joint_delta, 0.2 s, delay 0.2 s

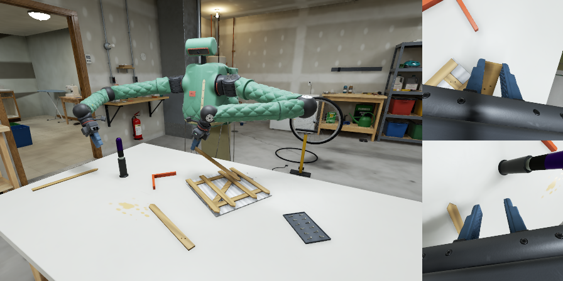R joints 78 55 -86 98 -74 65 44, 801 -246 166, 0 51 -86, 12 86 50, 38. L joints 64 70 -74 128 -85 67 -33, 581 252 170, -2 -45 -89, -100 -6 5, 26. Torso joints 678. Base. Camera 1441 839 539, -83 -47 -31, -49 87 0

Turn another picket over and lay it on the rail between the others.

R539428422390379573529500 L501514428530339591330475 T497 B500500500
